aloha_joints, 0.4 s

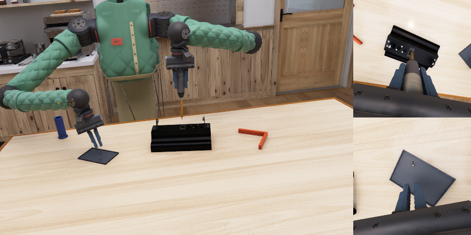R joints 53 43 -63 109 63 -81 48, 752 -135 54, 17 23 -96, 18 -96 -20, 9. L joints 75 50 -66 110 -95 102 57, 739 239 272, 1 -4 -100, -1 -100 4, 31. Torso joints 662. Base. Camera 1909 113 635, -92 8 -39, 12 99 -8
[1.304, 0.873, -1.158, 1.922, -1.658, 1.782, 0.998, 0.28, 0.919, 0.747, -1.105, 1.896, 1.099, -1.408, 0.842, 0.09, 0.662, 0.000, 0.000, 0.000]

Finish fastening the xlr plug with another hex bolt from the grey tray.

[1.277, 0.893, -1.180, 1.923, -1.698, 1.771, 0.974, 0.19, 0.980, 0.743, -1.207, 1.908, 1.033, -1.410, 0.489, 0.09, 0.664, 0.000, 0.000, 0.000]
